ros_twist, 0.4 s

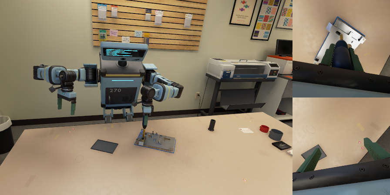R 453 -382 232, 12 -12 -98, -71 -70 0, 110. L 536 102 162, 0 -1 -100, -99 16 0, 34. Base. Camera 1467 -184 731, -89 27 -38, 26 96 7

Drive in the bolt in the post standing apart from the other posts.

right_twist: {linear: {x: 0.000, y: 0.000, z: 0.000}, angular: {x: 0.00, y: 0.00, z: 0.00}}
right_gripper: {position: 0.110}
left_twist: {linear: {x: 0.000, y: 0.000, z: -0.002}, angular: {x: 0.00, y: 0.00, z: 0.00}}
left_gripper: {position: 0.000}
cmd_vel: {linear: {x: 0.000, y: 0.000}, angular: {z: 0.000}}
